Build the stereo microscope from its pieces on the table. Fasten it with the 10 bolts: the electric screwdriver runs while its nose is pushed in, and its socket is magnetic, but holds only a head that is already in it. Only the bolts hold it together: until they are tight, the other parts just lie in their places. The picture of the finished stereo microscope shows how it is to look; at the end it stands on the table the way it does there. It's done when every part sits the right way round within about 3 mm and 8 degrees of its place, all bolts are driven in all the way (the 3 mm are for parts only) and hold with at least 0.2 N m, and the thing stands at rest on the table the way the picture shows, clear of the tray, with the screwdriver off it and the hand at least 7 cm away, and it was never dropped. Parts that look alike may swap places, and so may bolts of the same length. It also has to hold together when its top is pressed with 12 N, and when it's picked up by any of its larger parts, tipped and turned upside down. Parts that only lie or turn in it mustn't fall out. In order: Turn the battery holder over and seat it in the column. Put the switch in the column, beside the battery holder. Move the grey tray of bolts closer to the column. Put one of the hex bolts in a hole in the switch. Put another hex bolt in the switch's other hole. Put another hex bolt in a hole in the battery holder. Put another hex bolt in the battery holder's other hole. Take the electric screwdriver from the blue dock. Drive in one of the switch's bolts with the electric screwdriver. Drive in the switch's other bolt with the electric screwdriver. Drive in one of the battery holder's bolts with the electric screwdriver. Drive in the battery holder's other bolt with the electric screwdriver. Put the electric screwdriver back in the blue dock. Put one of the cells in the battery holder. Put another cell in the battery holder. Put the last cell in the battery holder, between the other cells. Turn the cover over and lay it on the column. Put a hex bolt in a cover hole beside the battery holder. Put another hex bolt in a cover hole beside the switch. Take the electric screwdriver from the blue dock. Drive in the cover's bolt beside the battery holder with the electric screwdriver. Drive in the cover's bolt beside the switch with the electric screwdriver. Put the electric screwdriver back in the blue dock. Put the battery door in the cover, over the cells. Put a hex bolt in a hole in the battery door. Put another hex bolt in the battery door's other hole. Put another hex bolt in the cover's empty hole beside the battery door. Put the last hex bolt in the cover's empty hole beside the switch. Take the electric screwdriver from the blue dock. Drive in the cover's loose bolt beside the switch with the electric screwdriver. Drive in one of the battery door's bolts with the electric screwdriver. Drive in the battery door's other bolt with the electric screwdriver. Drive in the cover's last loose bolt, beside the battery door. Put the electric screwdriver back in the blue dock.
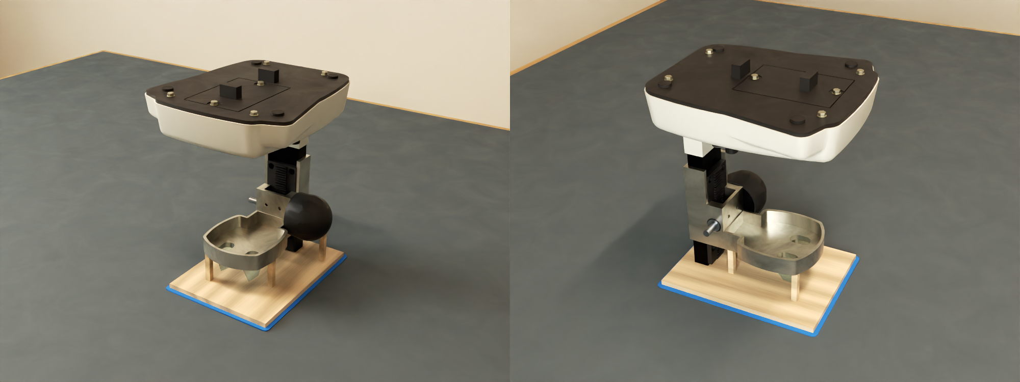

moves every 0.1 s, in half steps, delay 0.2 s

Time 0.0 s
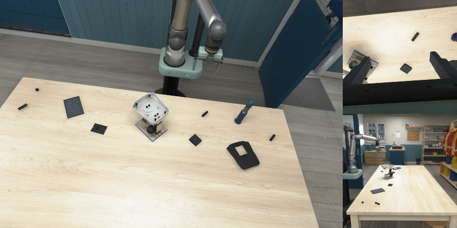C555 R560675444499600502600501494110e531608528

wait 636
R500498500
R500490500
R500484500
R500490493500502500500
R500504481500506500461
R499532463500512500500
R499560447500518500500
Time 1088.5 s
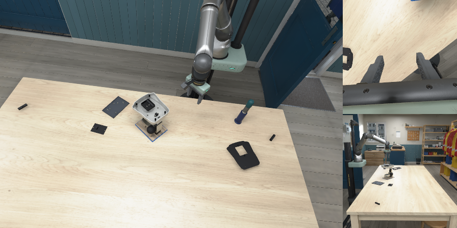C555 R546687404502600501430501571060e557602488

R566450493501520502500
R585474494501524502508
R595492495501526502500
R601506493500528500500
R603514492500528500500
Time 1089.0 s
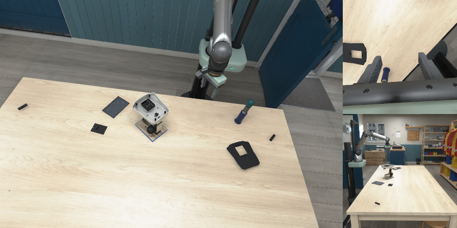C555 R562673403501600501443500582068e567595491

R603520492501526502500
R603522492501526502500
R601526493500528500500
R598528493500526500500
R595532492500526500500
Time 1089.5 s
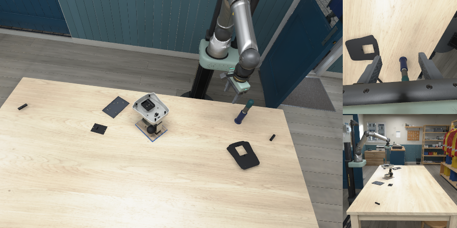C555 R590677401500600501467499594068e578593487

R594534493500526500500
R593536496501526502500
R592538494499526503500
R592542494498526501500
R592544494500528500500
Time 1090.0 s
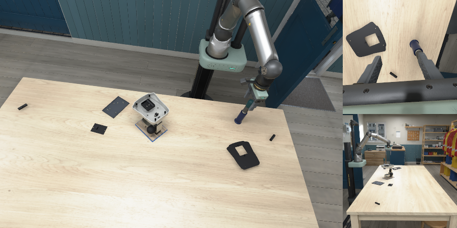C555 R617687400499600501492499600068e589596480

R591548492500528500500
R590552491498526501500
R588556492498526501500
R586560493500526500500
R585564494500528500500
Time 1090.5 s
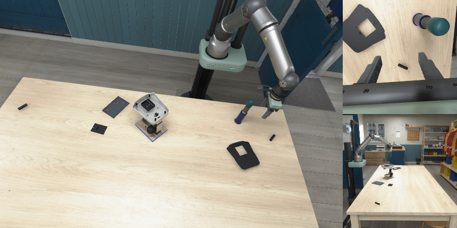C555 R644702398499600501521500598068e605605469

R580566494498528501500
R574570495498526501500
R570576496498526501500
R562582495500528500500
R554586496500528500500
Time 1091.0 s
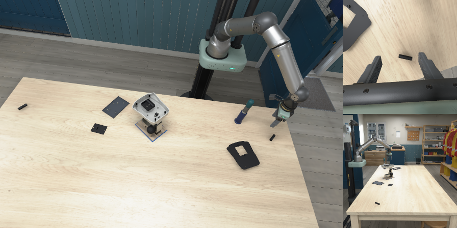C555 R664719397498600501543500590068e618615462

R542588496498526501500
R531588498497524499500
R520576498497520499500
R511552498500514500500
R505528501500508500500
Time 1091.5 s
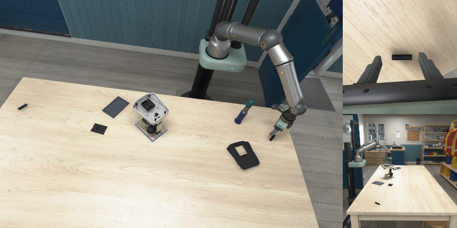C555 R676743396498600501564501577068e632632456

R503510501
hold
hold
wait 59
R500502500500500500460
R500504500495500496460
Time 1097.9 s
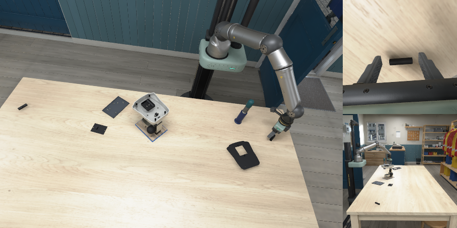C555 R677748396498600501568501573068e634637455

R502506499489500490474
R502510496481500479500
R506516494469500467500
R507516496463500461500
R507514496463500461500
